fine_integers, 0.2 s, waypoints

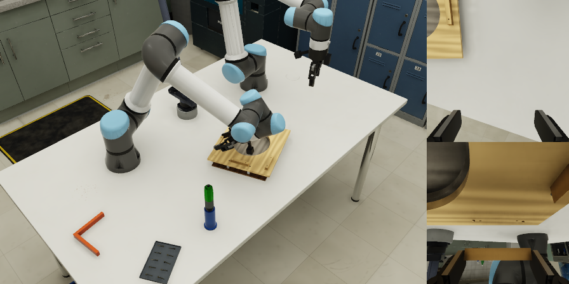R 352 -108 99, -76 -32 -57, 39 -92 0, 77. L 477 331 260, 1 0 -100, -37 93 -1, 85. Camera 1286 -1002 1202, -56 51 -65, 69 72 -3
35179,-10802,9859,25819,5184,-13465,7671,47704,33066,26003,-5925,30716,-81,8540

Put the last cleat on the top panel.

35070,-10824,9458,25816,5189,-13473,6537,47701,33084,26011,-5927,30715,-80,8540
